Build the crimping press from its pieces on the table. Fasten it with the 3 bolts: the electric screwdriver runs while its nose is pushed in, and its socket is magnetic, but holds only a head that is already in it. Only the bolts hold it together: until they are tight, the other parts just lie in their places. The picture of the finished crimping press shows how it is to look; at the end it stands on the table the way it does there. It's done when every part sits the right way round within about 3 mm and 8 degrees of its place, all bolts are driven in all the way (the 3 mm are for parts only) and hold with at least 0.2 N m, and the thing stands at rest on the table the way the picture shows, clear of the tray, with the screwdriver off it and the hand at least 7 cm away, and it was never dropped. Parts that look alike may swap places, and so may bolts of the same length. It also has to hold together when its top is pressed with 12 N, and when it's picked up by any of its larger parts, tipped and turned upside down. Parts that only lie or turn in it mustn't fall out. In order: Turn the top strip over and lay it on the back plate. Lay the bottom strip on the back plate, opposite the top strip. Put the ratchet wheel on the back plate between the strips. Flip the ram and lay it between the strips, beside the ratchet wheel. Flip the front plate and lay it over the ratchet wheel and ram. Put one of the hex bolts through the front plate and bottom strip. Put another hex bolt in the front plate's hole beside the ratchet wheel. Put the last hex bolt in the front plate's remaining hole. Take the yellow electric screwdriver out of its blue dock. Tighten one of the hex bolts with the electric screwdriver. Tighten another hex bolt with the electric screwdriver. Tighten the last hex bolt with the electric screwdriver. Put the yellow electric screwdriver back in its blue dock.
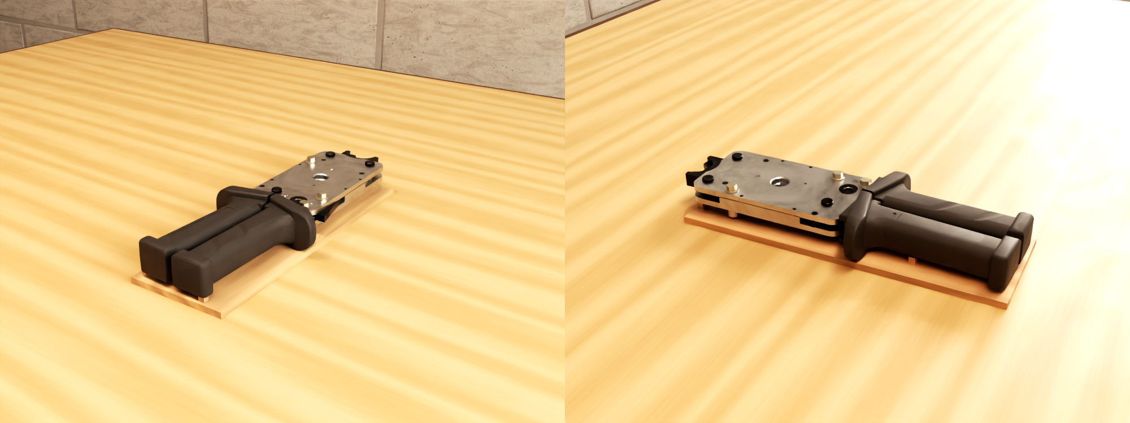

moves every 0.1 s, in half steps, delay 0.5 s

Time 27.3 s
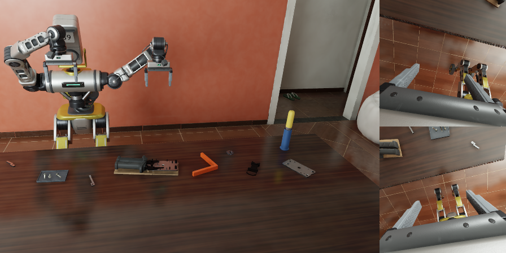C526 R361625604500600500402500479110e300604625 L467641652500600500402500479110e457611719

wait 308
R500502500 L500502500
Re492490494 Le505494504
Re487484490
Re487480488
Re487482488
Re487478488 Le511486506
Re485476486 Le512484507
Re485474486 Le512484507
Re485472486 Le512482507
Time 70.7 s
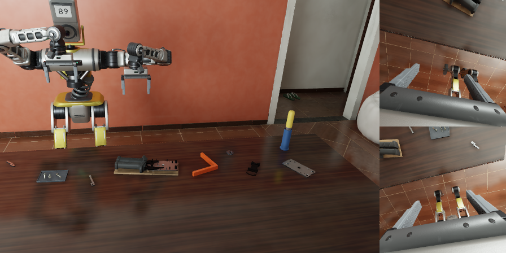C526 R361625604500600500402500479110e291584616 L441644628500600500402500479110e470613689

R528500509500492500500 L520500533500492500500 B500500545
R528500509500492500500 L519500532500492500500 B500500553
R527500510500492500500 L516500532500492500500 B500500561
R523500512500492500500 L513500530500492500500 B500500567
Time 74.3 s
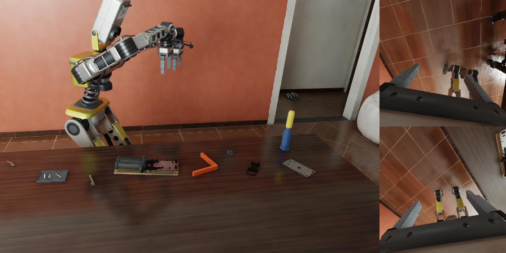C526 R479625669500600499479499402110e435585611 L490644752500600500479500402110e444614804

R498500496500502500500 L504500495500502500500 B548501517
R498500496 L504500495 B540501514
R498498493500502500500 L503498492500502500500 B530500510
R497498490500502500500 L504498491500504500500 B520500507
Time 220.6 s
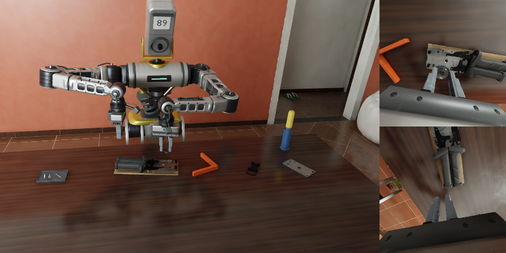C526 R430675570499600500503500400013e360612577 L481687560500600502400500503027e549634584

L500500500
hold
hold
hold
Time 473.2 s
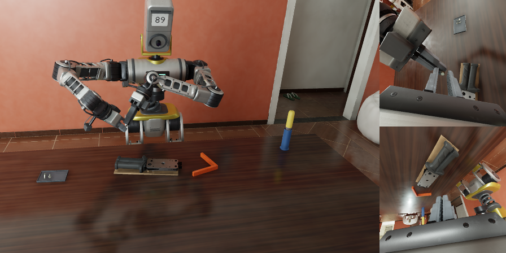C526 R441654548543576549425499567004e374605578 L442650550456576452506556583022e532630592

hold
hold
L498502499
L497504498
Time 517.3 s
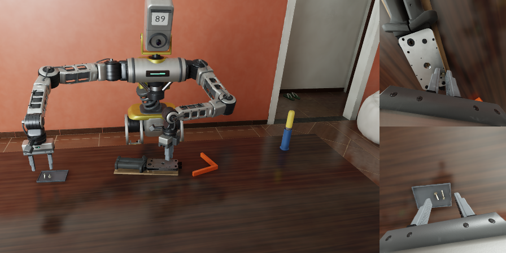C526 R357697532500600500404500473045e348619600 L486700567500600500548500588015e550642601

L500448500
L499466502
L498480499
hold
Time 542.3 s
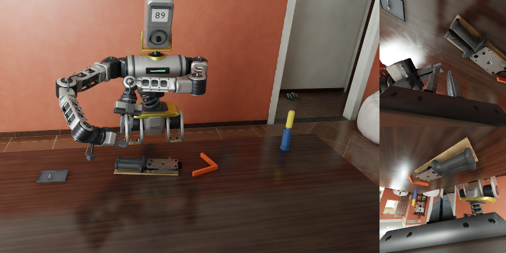C526 R441672547558556559420529552004e375623576 L440663553496585447592524532021e514617591

hold
hold
L500500500500500500489
hold
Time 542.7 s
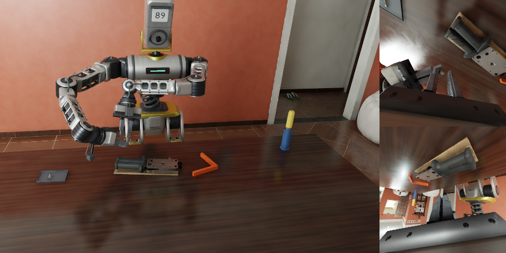C526 R441672547558556559420529552004e375623576 L440666551497585447592524532021e513618591

L500500500
hold
hold
hold
hold
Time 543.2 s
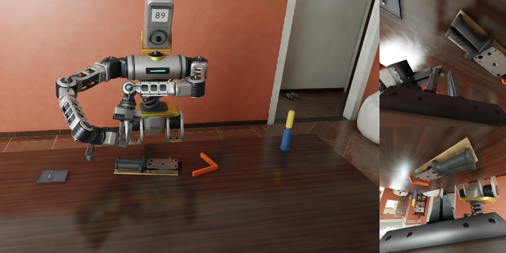C526 R441672547558556559420529552004e375623576 L440668549497585447592524532021e513619591

hold
L500502497
L500504497
R500500500 L500506497
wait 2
L501502498500500500490
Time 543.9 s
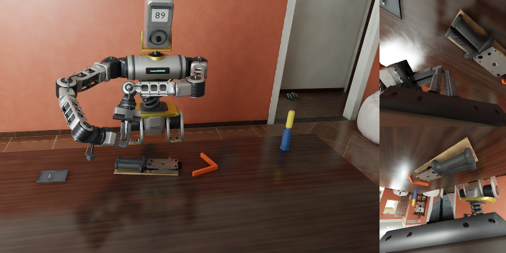C526 R441672547558556559420529552004e375623576 L440668549497585447592524532010e513619591

hold
hold
hold
hold
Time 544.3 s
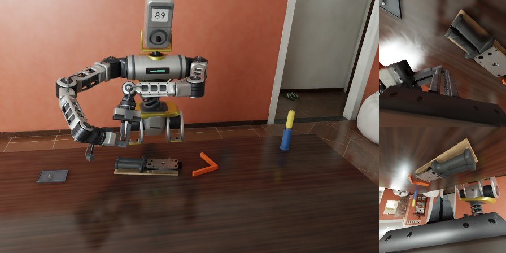C526 R440672546558556558420529552004e375623576 L440668549497585447592524532010e513620591

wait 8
R500498500500500500514
R500498500500500500512
L501504498
hold
hold
hold
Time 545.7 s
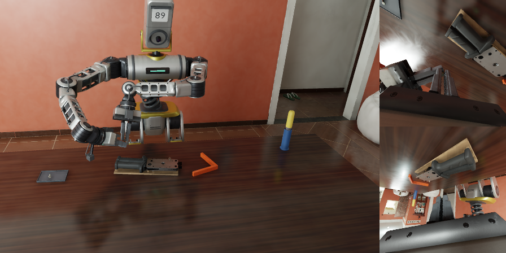C526 R440672546558556558420529552004e375623576 L440668549496585447592524532008e513620591

hold
hold
hold
hold
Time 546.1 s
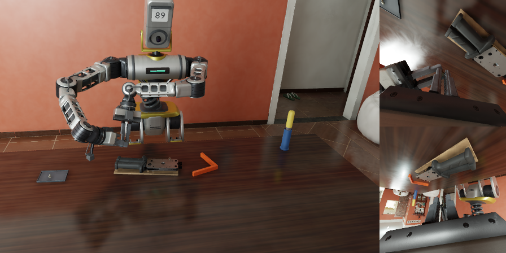C526 R440672546558556558420529552016e375623576 L440668549497585447592524532008e513620591

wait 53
R494494495 L506506505503500500500
R485484486 L518516516507502498500
R474476475494498501500 L535526524515508494500
R461472468488494503540 L552532524524514491500
R444474465478490506500 L562532517530518490500
R427478467472488507500 L568530509533520490500
R413486472468484509500 L569528502533520490500
R406496479467482510500e466472519 L567528498532520491500
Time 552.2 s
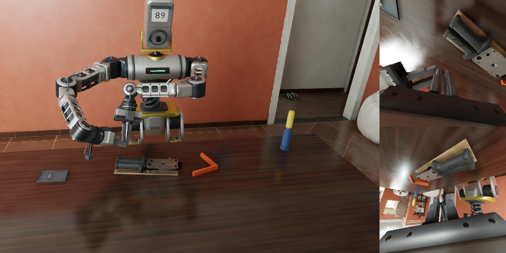C526 R439670545559556558420529552016e376623576 L442670550497586449592523532008e514620591

R402504487467482510500 L561534496532522494500
R402510494468482509500 L555542496531522496500
R403520499472480511500 L540548497528518496500
R404522501470480513500 L521544498520512497500
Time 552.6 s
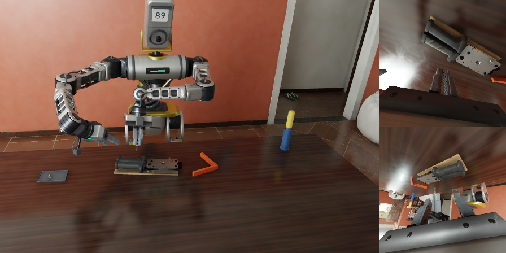C526 R427665538553566553416533543056e374618576 L454677554498594467597510523008e525623591

R405528503472480514500 L507532500511508498500
R405534503472480514500
R409540504474478515500
R412544507474478515500
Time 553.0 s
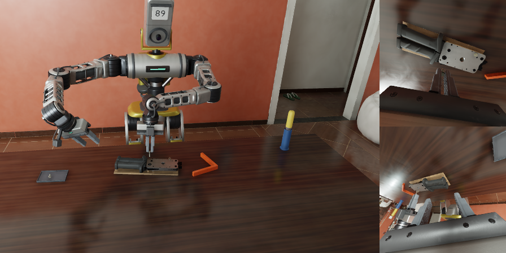C526 R407665535542581541409535523056e366614582 L467684554499600491600502509008e531625592

R417550507474478518500
R424554505474478518500
R435562503477476518500
R446574505478478519500
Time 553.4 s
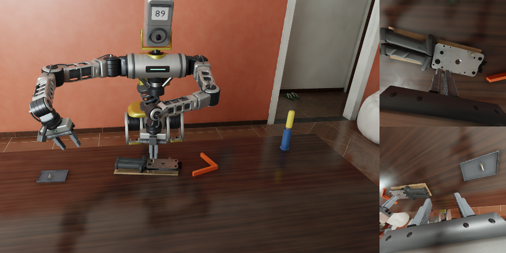C526 R386671535528592528404529502056e356614590 L470691553500600501600500502008e530629593

R465570504482482517500
R484556501489488512500
R496534499494494505500
hold
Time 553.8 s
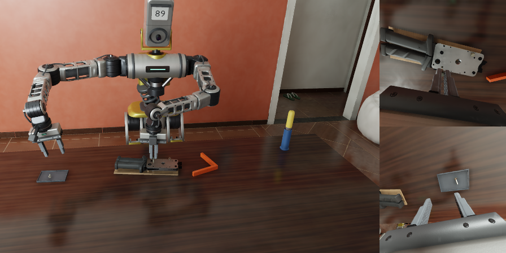C526 R369682537513598513403515481056e348616599 L470690553500600500600500502008e530629593

hold
R500498500500500500500
hold
R500500500
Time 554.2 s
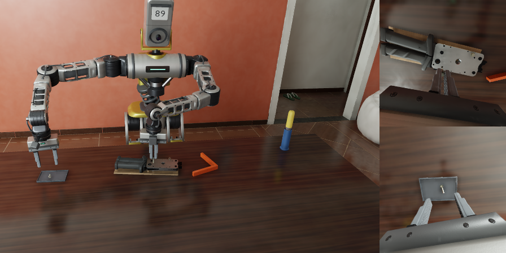C526 R360696537501600501406501467056e346619603 L470690553500600500600500502008e530629593

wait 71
L500506500
L498514499
L498520499
L498518499
L498514499
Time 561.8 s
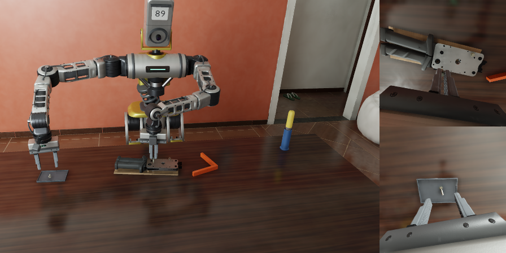C526 R360697537500600500406500466056e346619604 L470690553500600500600500502008e530629593

hold
L500502500498500499500
hold
hold
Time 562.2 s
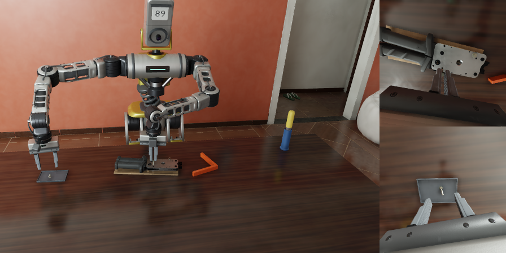C526 R360697537500600500406500466056e346619604 L470693553500600500600500502008e529630593

hold
hold
hold
hold
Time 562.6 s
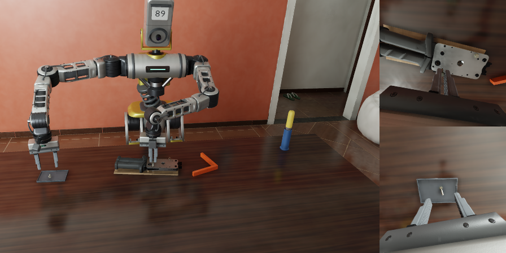C526 R360697537500600500406500466056e346619604 L470695553500600500600500502008e529631593

L502500501
L502502501
L502506501
L500508500
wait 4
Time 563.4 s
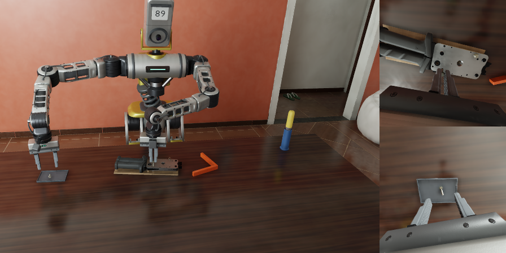C526 R360697537500600500406500466056e346619604 L470695553500600500600500502008e529631593

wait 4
L500502500
L500504500
L500508500
L500510500
L500510500
L500508500
L500508500
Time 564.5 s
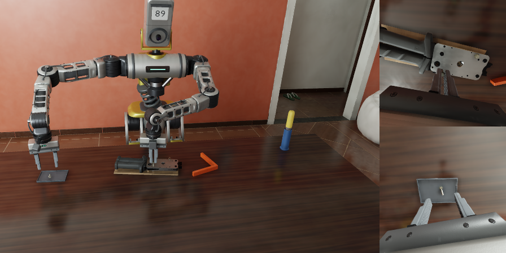C526 R360697537500600500406500466056e346619604 L470696553500600500600500502008e529632593

L500510500
L500508500
hold
hold
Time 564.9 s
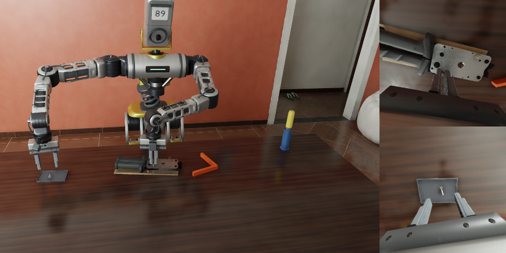C526 R360697537500600500406500466056e346619604 L470698553500600500600500502008e529633593

hold
hold
hold
hold
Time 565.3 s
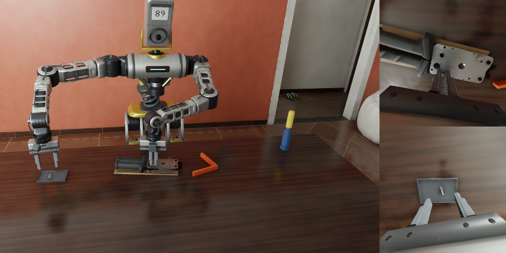C526 R360697537500600500406500466056e346619604 L470699553500600500600500502008e528633593

hold
L501504498500500500515
L501504498500500500507
hold
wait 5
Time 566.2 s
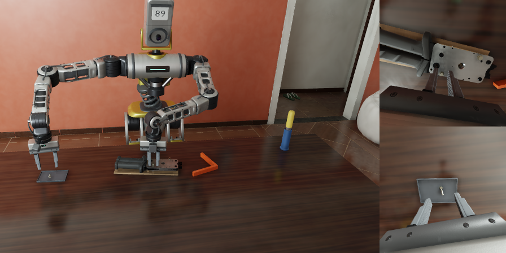C526 R360698537500600500406500466056e346619604 L470700553500600500600500502016e528634594

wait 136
R500506500500500500460 L500494500
R500522500 L500484500
R503538500500502500500 L500470500
R503544500 L500460500
R503540500500502500500 L500452500
R502530501 L500444500
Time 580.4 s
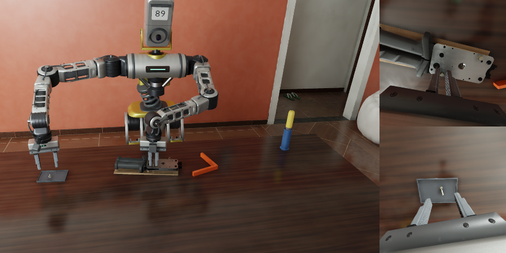C526 R360698537500600500406500466055e346619604 L470700553500600500600500502015e528634594

R502518501 L500442500
R500508500 L500452500
L500468500
hold
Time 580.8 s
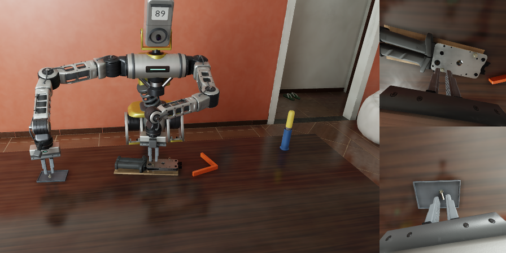C526 R361705537500600501406500467016e347621602 L470693553500600500600500502015e529631593

L500498500
R498502499500500500484
hold
hold
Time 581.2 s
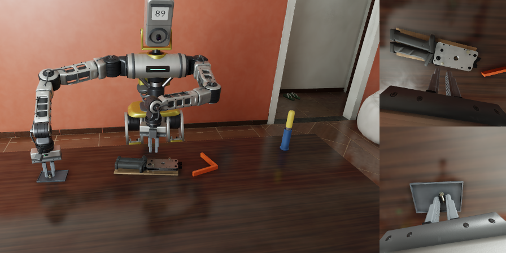C526 R361708537500600500405500467016e348623601 L470682553500600500600500502015e530626592

hold
hold
hold
hold
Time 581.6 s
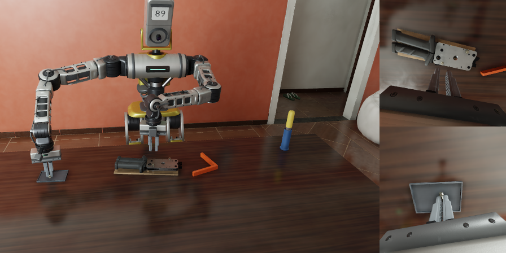C526 R361708537500600500405500468004e348623601 L470681553500600500600500502015e530625592

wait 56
L498498499500500503506
R500486500 L495486496501492508500
R502466501501498498500 L489474494504482515500e510490500
R509442502502488491500 L486462495506476519500
R518428503504476485500 L486458492506474522500
R534426505504468481500 L486456492508472523500
R550434507506466479500 L486456495510472523500
R564444511504468478500 L486456495510474523500
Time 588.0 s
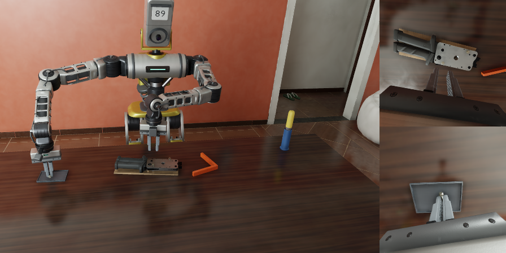C526 R361708537500600501405500467004e347622601 L470680553498600500600502504021e531625592

R576452512502468477500 L486456492510474523500
R579460515501468478500e504490491 L486456492513474522500
R582468514500468477500 L485456494516474522500
R584472515498470476500 L485456494516474522500
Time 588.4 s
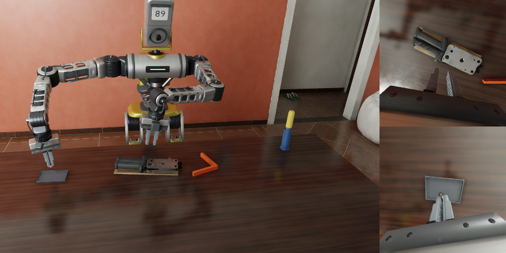C526 R365694538509600503412510454004e345619604 L467671551482598503596517524021e534623593

R585476517498470476500 L483456492516476522500
R586476515496470475500 L476462492516476522500
R586478515496470475500 L468476496517478520500
R586480512495470474500 L467498500514484515500
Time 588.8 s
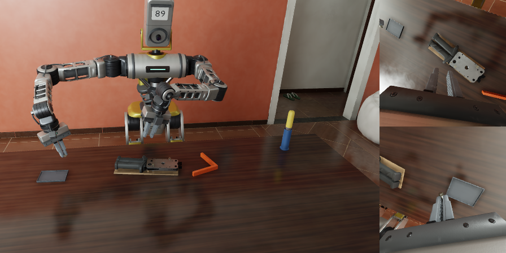C526 R380683540524597509428524434004e346618603 L464661550465593506585529544021e536623593

R588480509493472472500e517500478 L473516502508490509500
R590478510492472474500 L486516502
R587478511490474473500
R586480512490474473500
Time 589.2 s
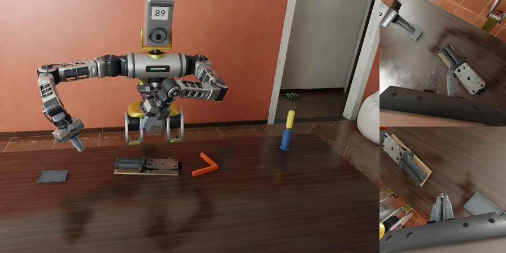C526 R398677544538592514450533420004e347618601 L460652548449585509570536562021e537623593

R586478512489474472500
R586476515488476473500e520508477
R582472514486478472500 L500500500
R569470512486480475500 L500500500502500501500
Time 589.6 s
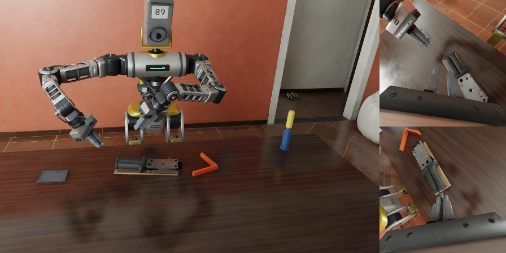C526 R417673546551584520475536410004e351618596 L454653549442581510561536570021e535626593

R556474509490484480500
R532484504494492488500
R512494501
hold
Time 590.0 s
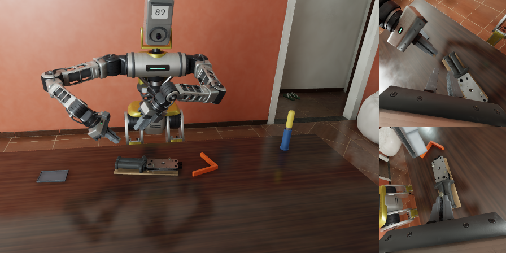C526 R436668549563574524500531405004e355621591 L454654549442581510562536570021e535626593

hold
L500500500
hold
hold
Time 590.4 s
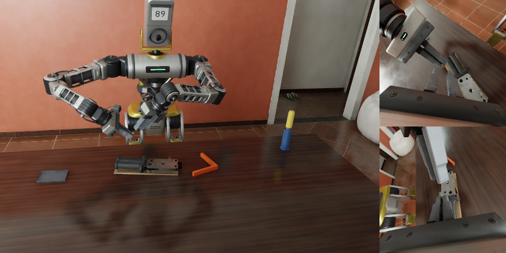C526 R448663551570566527515523404004e359623588 L454653549441580510561536570021e535627593

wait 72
L494506501e500496500
L489514502
L487520500
L487522500499500502500
L487520500
L488514503
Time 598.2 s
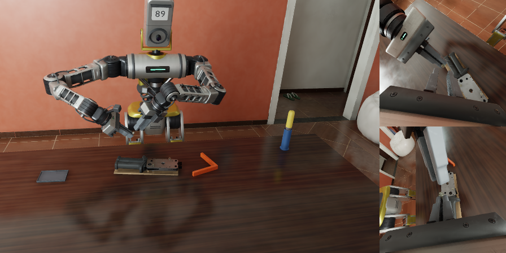C526 R448663551570566526515522404004e359623588 L454653549441580510561536570021e535627593

L492508501
hold
L500502500
L502500501500500500489
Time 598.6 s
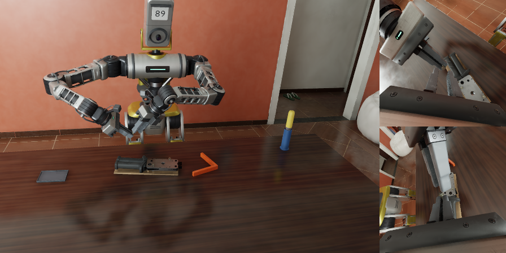C526 R447663551570566526515522404004e359623588 L452657549441580510561536570021e534628593

hold
L500500500
hold
hold
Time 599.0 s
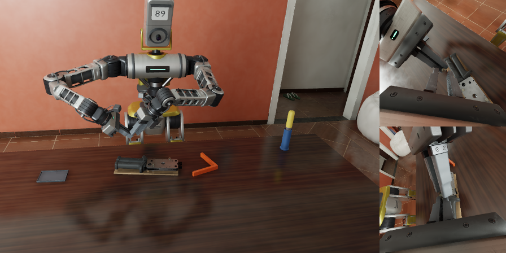C526 R448663551570566526515522404004e359623588 L450659549441580510561537570021e533629593

hold
L497504500
hold
L497504500
L497502500500500500490
hold
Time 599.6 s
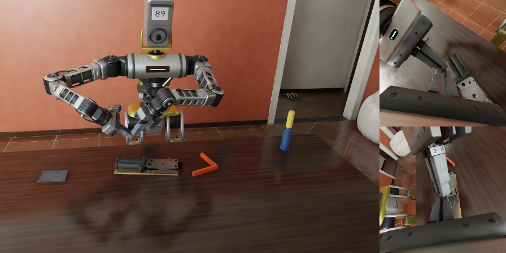C526 R448663551570566526515522404004e359623588 L450659549441580510561537570010e533629593

hold
hold
hold
hold
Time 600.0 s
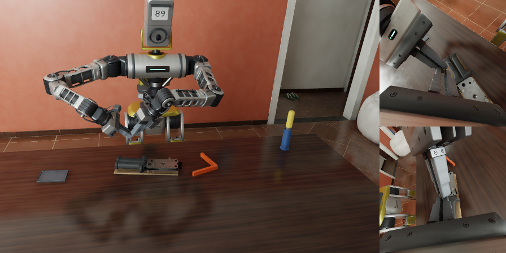C526 R447663551570566526515522404004e359623588 L450660549441580510561536570010e533630593

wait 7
R502500501500498500515
R502500501500498500512
hold
hold
hold
hold
hold
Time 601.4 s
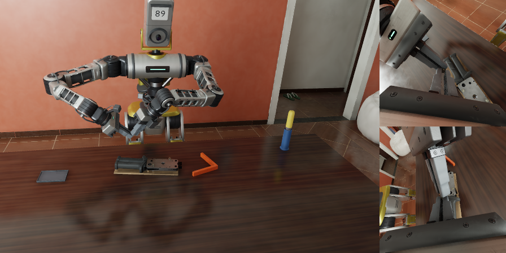C526 R447663551570566527516523404016e359623588 L450660549441580510561536570008e532630593

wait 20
R498496499 L504504501501498498500
R491488496 L514512505502496497500
R480480493 L522520507504492491500
R473474490 L525524506508484483500
R467468488 L522528507510478477500
R460460483 L522530507511474476500
R460460483 L521532506511474476500
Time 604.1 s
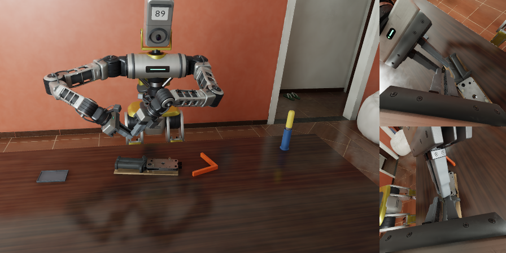C526 R447662551570566527516523404016e359623588 L450661549441581510561536571008e533630593

R467470488 L519532504510474477500
R478480493 L518534503508474476500
R490490497 L518534503505474476500
L516534502505472476500e488488496
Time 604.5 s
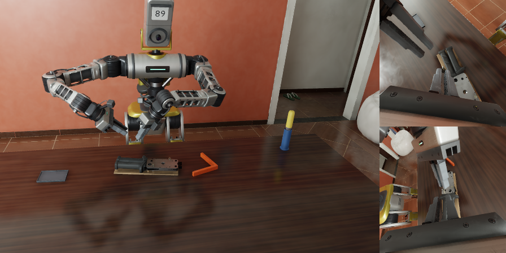C526 R441656548570566527516522404016e357621589 L455666551451587508555524580008e535630594

L514534501505472476500
L511534498502472477500
L510534500502472477500
L509532502501472478500
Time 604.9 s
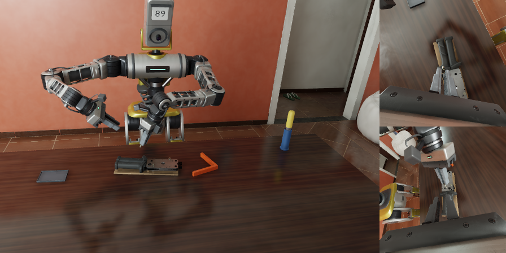C526 R435650546570566527516522404016e356619590 L459673552466594506541509591008e534629594

L507532500498472479500
L506532499498474479500
L504530501499480484500
L502524501500486490500
